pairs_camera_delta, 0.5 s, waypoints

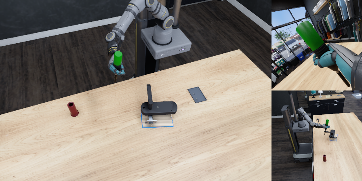R -58 -84 948, 69 69 -21, -68 53 -50, 0, tips 13 42 100, 19 49 102, 4 33 101. Base. Camera 1789, 0 -62 -79

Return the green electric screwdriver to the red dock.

position x=-1 y=-1 z=+0 rotation rx=+0.7 ry=-0.4 rz=+0.4 grip=+1 thumb thumb_x=-8 thumb_y=+9 thumb_z=-5 index index_x=-1 index_y=-5 index_z=-2 middle middle_x=+0 middle_y=+3 middle_z=+2 | base forward=-1 left=-145 turn_left=-0.1
